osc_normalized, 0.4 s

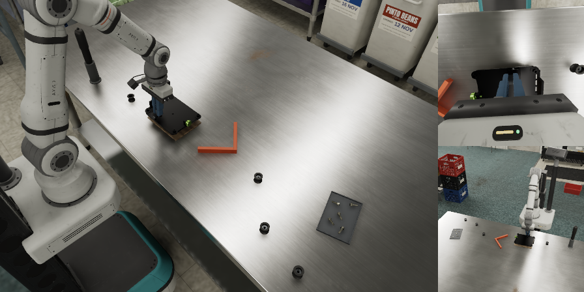R 429 40 72, -13 0 -99, -4 100 0, 9. Base. Camera -19 -777 923, 44 49 -75, 74 -68 -1

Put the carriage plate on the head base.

[0.004, -0.004, -0.013, 0.000, 0.000, 0.000, 1.00, 0.000, 0.000, 0.000]
